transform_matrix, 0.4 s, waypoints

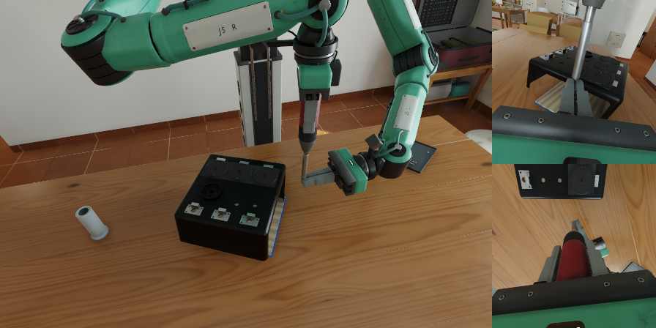R 540 -24 324, 0 0 -100, -97 26 0, 36. L 541 -14 154, 0 -100 -9, -100 0 0, 2. Camera 963 -194 624, -74 7 -67, 16 98 -8
right matrix: -0.261 -0.965 0.002 0.540 -0.965 0.261 -0.002 -0.024 0.001 -0.003 -1.000 0.324; gripper: 0.036
left matrix: 0.003 -1.000 -0.002 0.541 -0.087 0.002 -0.996 -0.014 0.996 0.003 -0.087 0.154; gripper: 0.002

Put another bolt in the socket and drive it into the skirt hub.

right matrix: -0.261 -0.965 0.007 0.540 -0.965 0.261 -0.004 -0.024 0.002 -0.008 -1.000 0.317; gripper: 0.000
left matrix: 0.016 -1.000 -0.001 0.541 -0.095 -0.001 -0.995 -0.014 0.995 0.016 -0.095 0.154; gripper: 0.000
